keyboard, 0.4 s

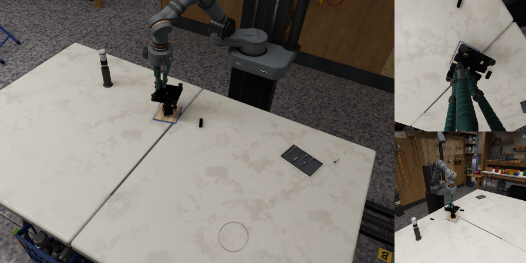R -126 934 1216, -4 100 6, 57 -3 82, 19. Base. Camera 1098, 3 71 71, 100 -4 0

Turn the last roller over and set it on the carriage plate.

> d12 r6 s12 i15 q26 j6 x19
